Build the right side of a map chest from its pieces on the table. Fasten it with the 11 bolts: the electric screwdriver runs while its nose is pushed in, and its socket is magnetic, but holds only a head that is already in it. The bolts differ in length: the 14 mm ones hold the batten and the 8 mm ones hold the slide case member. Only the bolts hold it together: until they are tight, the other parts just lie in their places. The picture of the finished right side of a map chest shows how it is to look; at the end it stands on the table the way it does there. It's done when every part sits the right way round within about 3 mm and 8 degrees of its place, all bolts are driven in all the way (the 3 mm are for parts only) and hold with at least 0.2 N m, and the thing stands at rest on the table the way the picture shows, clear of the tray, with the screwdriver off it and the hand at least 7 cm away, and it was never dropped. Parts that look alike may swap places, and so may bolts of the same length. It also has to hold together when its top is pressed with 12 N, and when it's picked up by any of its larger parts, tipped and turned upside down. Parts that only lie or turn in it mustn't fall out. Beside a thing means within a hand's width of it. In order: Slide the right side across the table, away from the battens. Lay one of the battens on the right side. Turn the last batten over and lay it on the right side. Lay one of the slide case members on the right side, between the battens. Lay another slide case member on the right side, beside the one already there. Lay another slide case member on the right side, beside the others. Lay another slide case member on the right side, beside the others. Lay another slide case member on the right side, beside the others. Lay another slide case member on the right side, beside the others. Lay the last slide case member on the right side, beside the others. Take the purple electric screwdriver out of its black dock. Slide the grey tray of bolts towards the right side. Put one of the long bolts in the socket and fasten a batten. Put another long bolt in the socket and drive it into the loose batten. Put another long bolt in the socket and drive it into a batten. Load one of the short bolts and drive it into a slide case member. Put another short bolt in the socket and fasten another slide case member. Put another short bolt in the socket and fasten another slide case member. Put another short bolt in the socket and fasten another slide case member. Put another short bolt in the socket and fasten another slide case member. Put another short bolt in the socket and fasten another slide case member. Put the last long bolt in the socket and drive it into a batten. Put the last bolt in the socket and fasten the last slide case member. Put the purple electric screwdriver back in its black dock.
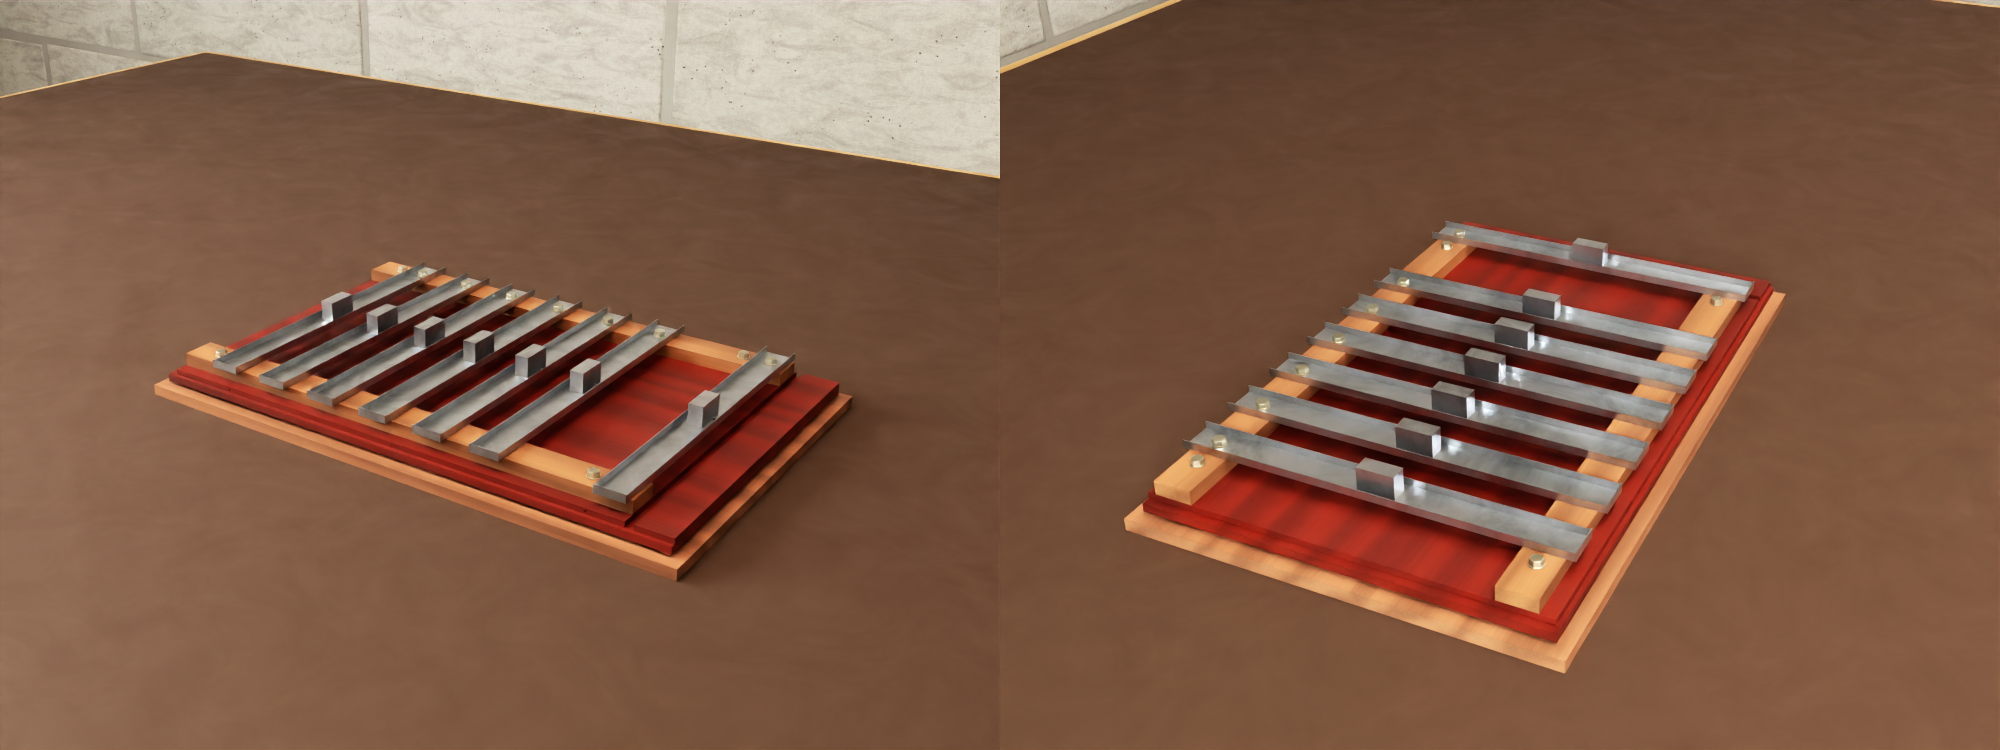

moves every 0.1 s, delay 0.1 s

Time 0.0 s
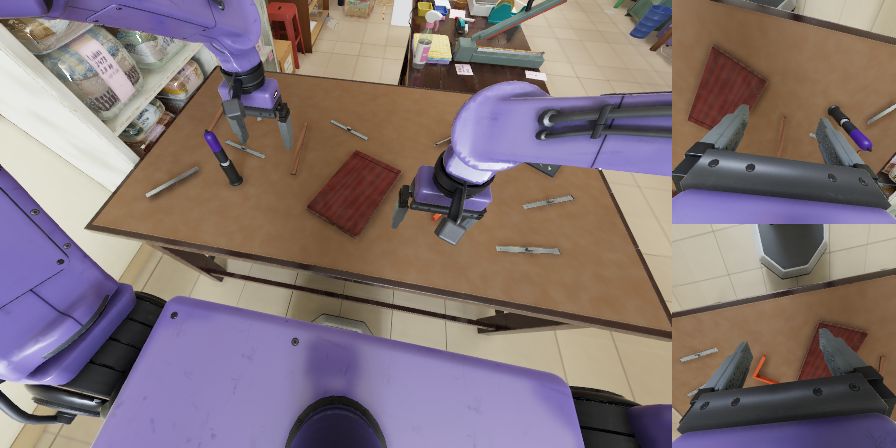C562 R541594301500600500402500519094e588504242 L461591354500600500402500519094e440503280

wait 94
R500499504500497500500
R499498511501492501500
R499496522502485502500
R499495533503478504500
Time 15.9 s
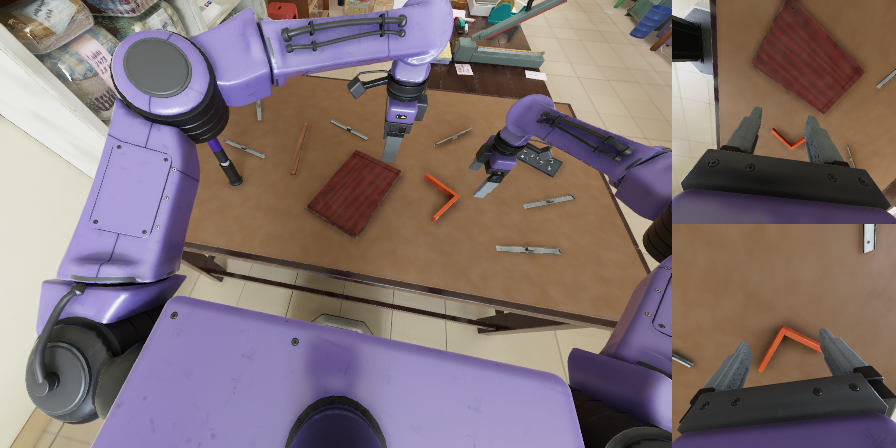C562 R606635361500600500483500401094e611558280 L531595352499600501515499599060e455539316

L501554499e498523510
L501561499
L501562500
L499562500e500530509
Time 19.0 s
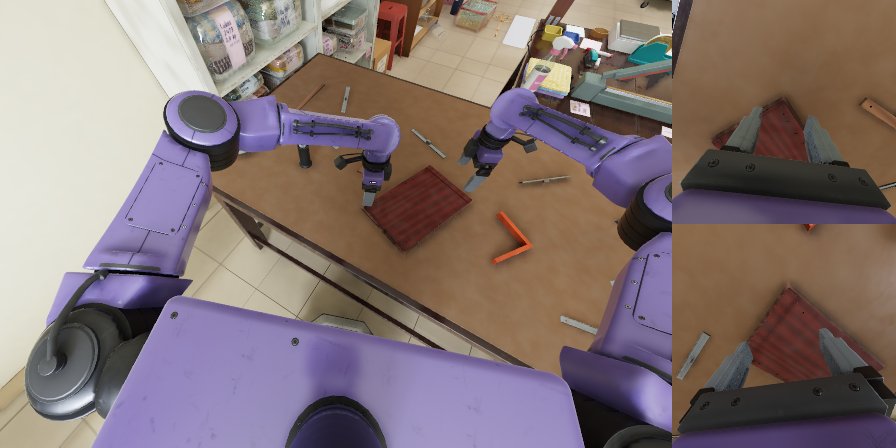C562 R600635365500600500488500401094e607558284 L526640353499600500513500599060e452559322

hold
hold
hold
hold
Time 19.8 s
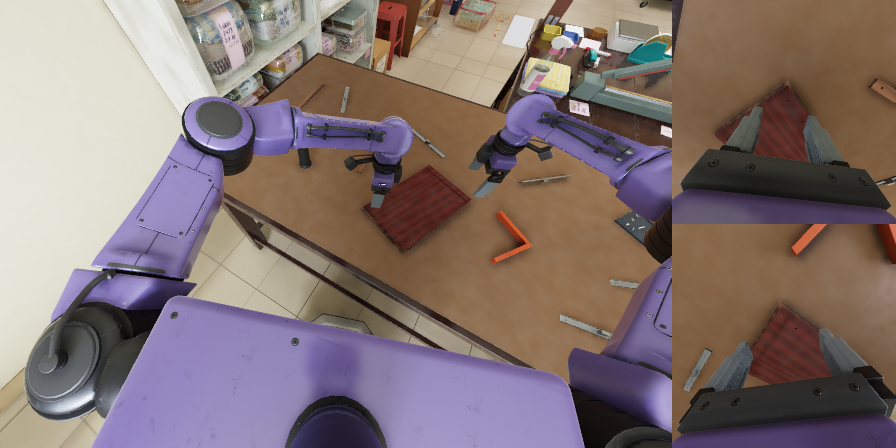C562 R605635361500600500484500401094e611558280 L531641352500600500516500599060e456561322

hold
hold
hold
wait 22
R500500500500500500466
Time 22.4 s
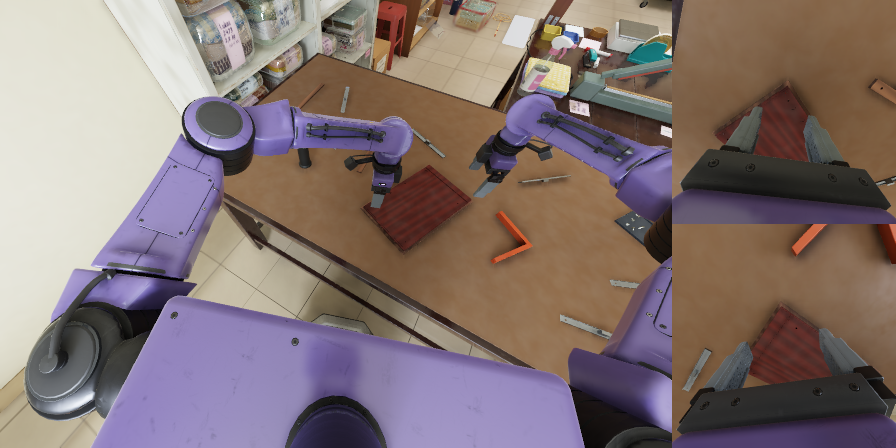C562 R605635361500600500484500401094e611558280 L531641352500600500516500599060e456561322

R501503499 L498502500
R503506499 L495506501
R507512498 L491511501
R511518497 L487516502
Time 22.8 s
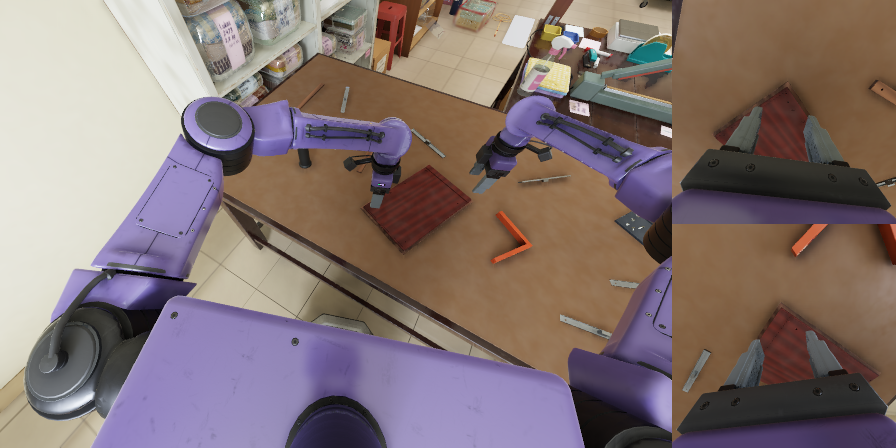C562 R606636361500600500484500401060e611559280 L530641352500600500516500599060e456561322

R514524496 L483521502
R516528496 L480525503
R517530497 L481525503
R516529498 L483524503
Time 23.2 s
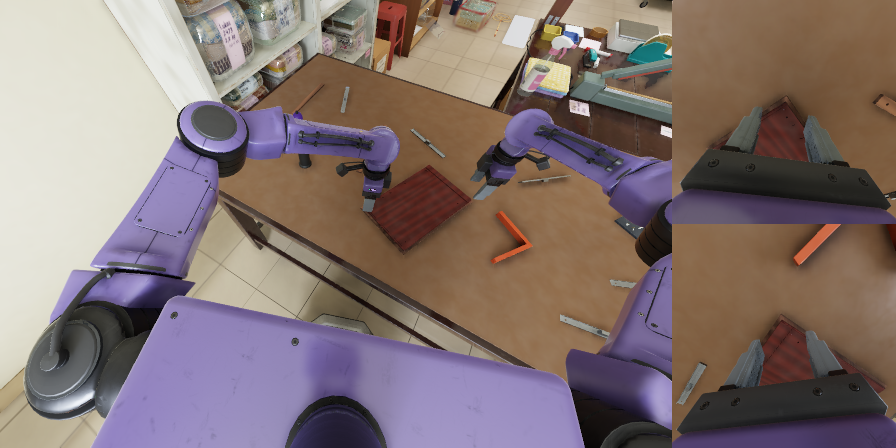C562 R610644360500600500484500401060e612562280 L525648352500600500516500599060e453563323

R514528498 L489521501e494512502
R511525499 L493519501
R507523499 L497516501
R504519500 L499514501
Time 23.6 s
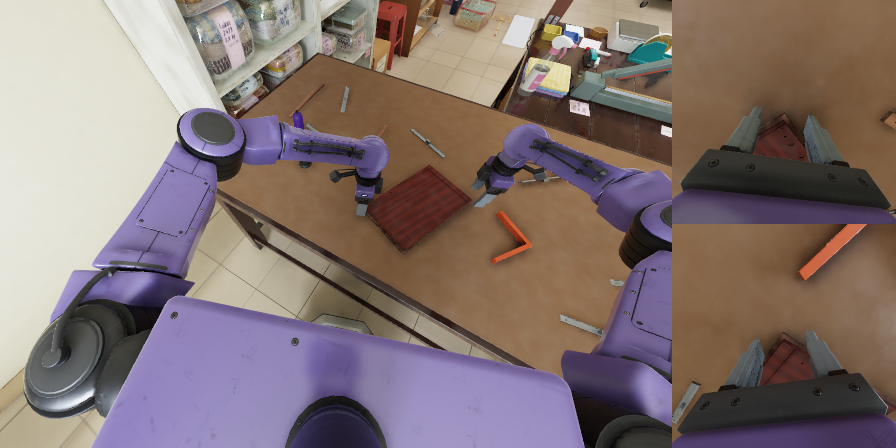C562 R615652359500600500484500401060e612567281 L521655353500600500516500599060e450566324

R502515500 L500511500
R501512500 L500508499
R500508500
R499506500
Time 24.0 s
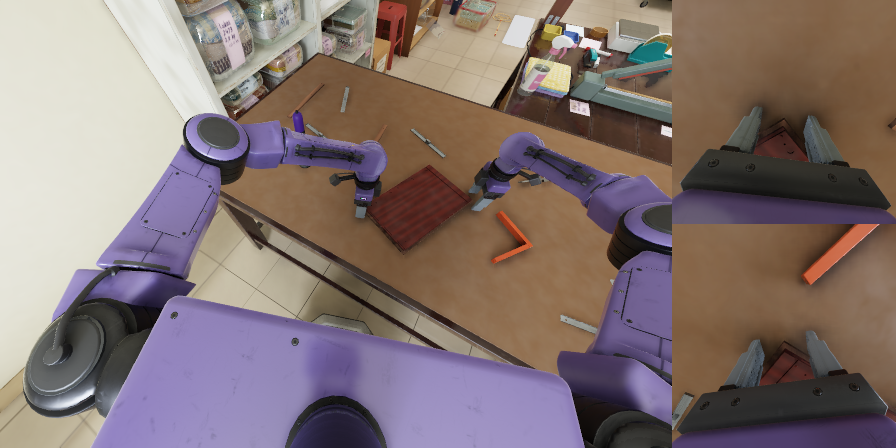C562 R616658359500600500484500401060e611570282 L521658353500600500516500599060e451568324

hold
hold
hold
hold
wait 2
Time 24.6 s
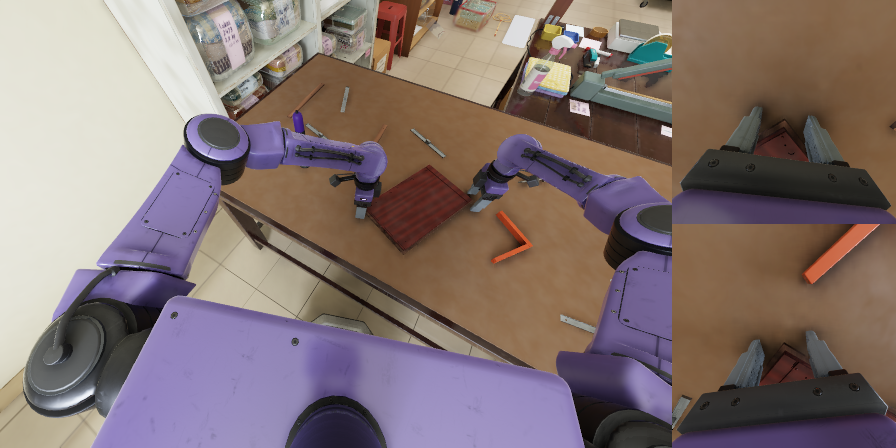C562 R615659359500600500484500401060e610571282 L521659353500600500516500599060e451568324

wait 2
R497500500 L503500500
R494500501 L505499499
R492500501 L507500499
R492500501 L508500498
R493500501 L507500499
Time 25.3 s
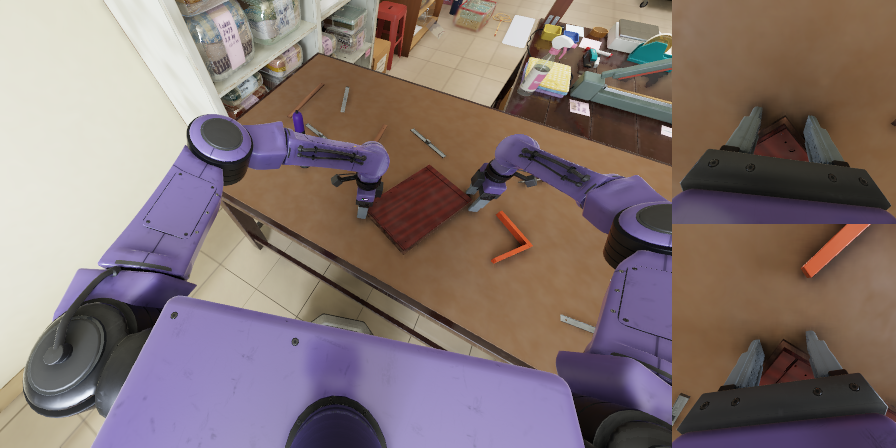C562 R614659360500600500484500401060e610570282 L523659353500600500516500599060e452569323

L505500498
R497500499 L503500497
R498500497500499500500 L501500494500499500500
R498500495500498500500 L500500488500498500500
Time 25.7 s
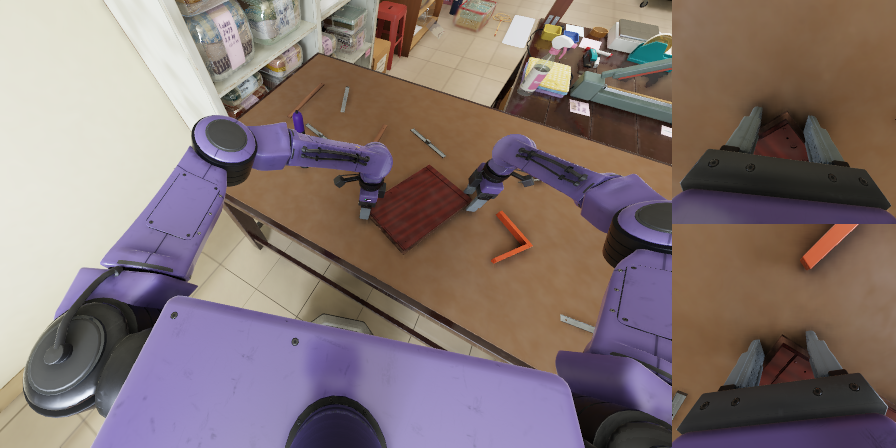C562 R612659360500600500484500401060e610570283 L524659352500600500516500599060e453569323

R498500493500497500500 L499501481500497500500e495496501
R497500489500496500500e510498491 L499501474500496500500
R496499485500495500500 L499500469500495500500
R496499483500494500500 L498499464500494500500
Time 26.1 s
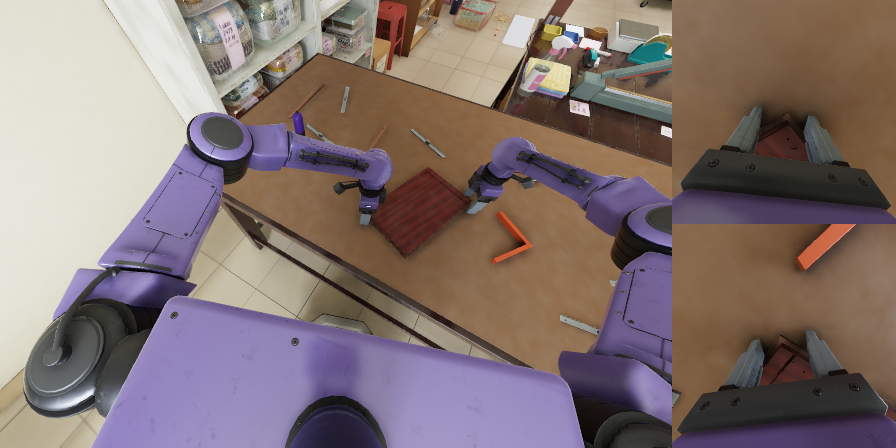C562 R612660357500600501487501401060e611570281 L524660346500600501512499599060e452568323

R495499482500493500500 L498499462499493500500
R495499482500492501500 L498499460499493500500e497488499
R494498481500492501500 L499499460499493500500
R493498480499492501500 L501499458499493500500
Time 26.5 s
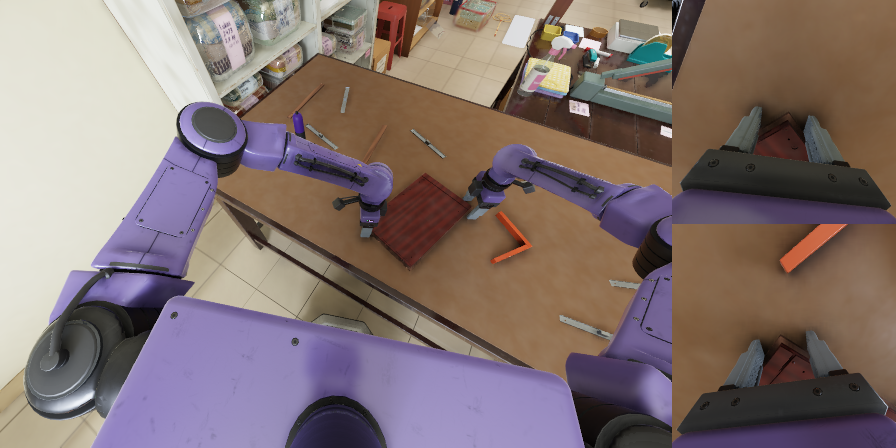C562 R610659352500600501495501400060e616568276 L523659335500600501504499600060e451563323

R492498480499492500500 L502499458500493500500e506490498
R492500481499492500500 L502499458499493500500
R493501483500493500500 L501499461499494500500
R494502485500494500500 L501499467499495500500
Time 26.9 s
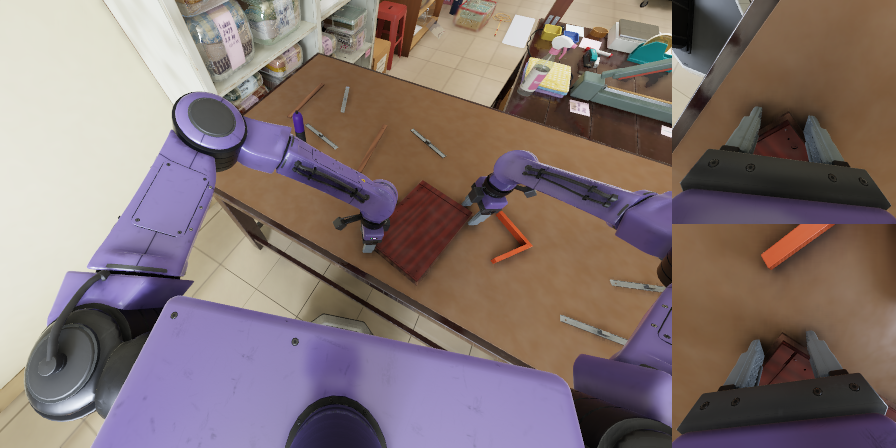C562 R608659346500600501503501400060e619566272 L523659322499600501496499600060e452559322

R495502487499495501500 L502500473499496499500
R496501490499496501500 L501500480
R497500492 L501500485
L501500491500499500500e501501500
